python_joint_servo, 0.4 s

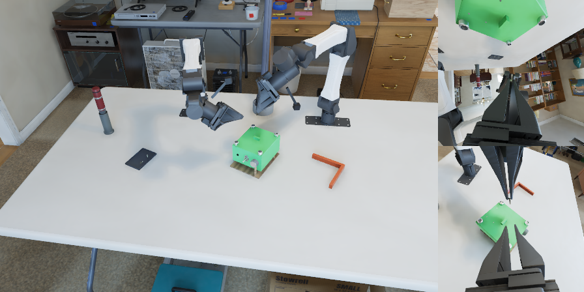R joints 14 16 86 68 38 78, 374 -59 224, -7 79 -61, 88 34 34, 14. L joints 40 -7 100 34 70 -36, 351 10 238, 35 -75 -57, 93 21 30, 6. Camera 1448 96 979, -75 -17 -64, -18 98 -5
right.servo_j([0.237, 0.278, 1.494, 1.185, 0.666, 1.366])
right.gripper.move(0.014)
left.servo_j([0.697, -0.115, 1.744, 0.591, 1.214, -0.629])
left.gripper.move(0.006)

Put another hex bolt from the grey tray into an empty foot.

right.servo_j([0.064, 0.259, 1.499, 1.268, 0.846, 0.877])
left.servo_j([0.803, 0.041, 1.600, 0.895, 1.192, -0.792])
left.gripper.move(0.004)
